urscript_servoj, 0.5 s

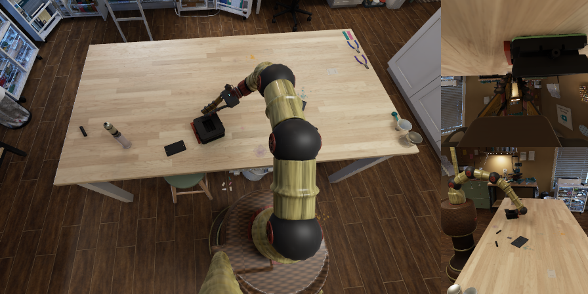R joints 3 59 30 54 59 85 34, 646 204 85, -31 87 -37, -94 -33 1, 12. Torso joints 257. Base. Camera 42 186 965, 41 -4 -91, -9 -100 0
servoj([0.0568, 1.0353, 0.5318, 0.9353, 1.0376, 1.4782, 0.5885])
rq_move(231)
set_torso([0.257])
set_base([0.000, 0.000, 0.0000])

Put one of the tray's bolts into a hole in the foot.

servoj([0.0552, 1.0375, 0.5319, 0.9344, 1.0395, 1.4765, 0.5881])
